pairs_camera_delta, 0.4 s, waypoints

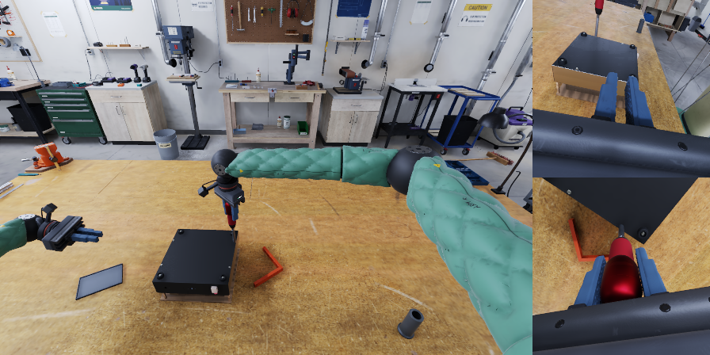R -125 130 821, 0 83 55, -70 -39 59, 35. L -558 193 754, 98 15 9, -1 54 -84, 11. Camera 1582, 1 -84 -54

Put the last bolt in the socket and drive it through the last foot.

R: position x=+1 y=-1 z=+1 rotation rx=-0.3 ry=-0.2 rz=+0.2 grip=-10 | L: position x=+0 y=+0 z=+0 rotation rx=+0.1 ry=+0.0 rz=+0.0
